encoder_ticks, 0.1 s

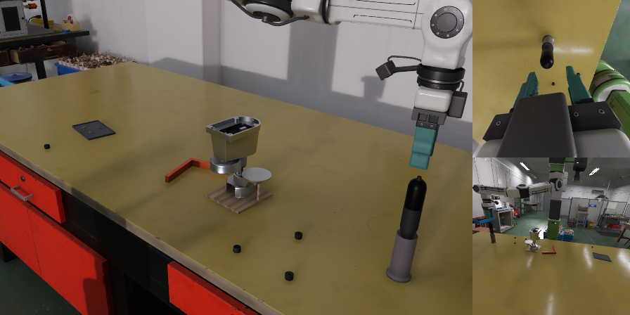R joints 36 71 73 49 -65 -90 -6, 612 -565 1027, 0 0 -100, -97 -23 0, 52. Torso joints 575. Base. Camera -126 -796 1346, 67 60 -43, 67 -74 2
2454,2860,2882,2607,1304,1023,1985,52,575,0,0,2048

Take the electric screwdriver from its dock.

2453,2860,2883,2609,1304,1024,1986,52,575,0,0,2048
